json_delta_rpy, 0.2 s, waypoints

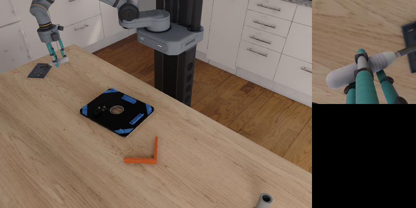R 510 -325 856, -6 10 -99, 86 -50 -10, 45. Base. Camera 1132 963 1651, -57 -52 -64, -67 74 0

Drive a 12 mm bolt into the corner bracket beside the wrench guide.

{"arm": {"position": {"x": 13.1, "y": 51.0, "z": 13.0}, "rotation": {"roll": 8.5, "pitch": -3.4, "yaw": -7.3}, "grip": 0.24}, "base": {"forward": 0.0, "left": 0.1, "turn_left": 0.0}}
